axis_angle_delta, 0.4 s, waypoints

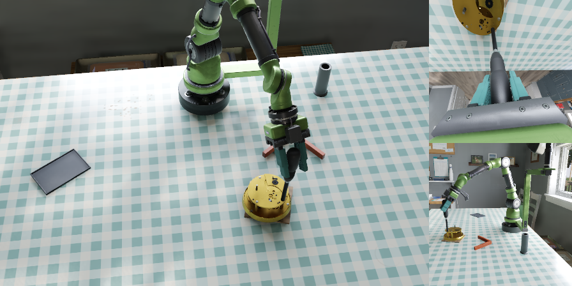R 489 173 977, 55 16 -82, -28 96 -1, 39. Camera 1229 -98 1974, -64 7 -76, 11 99 0

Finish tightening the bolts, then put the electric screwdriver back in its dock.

position: 0.0 0.0 -0.7; rotation: 0.97 -0.23 -0.07 0.4; gripper: 2.9
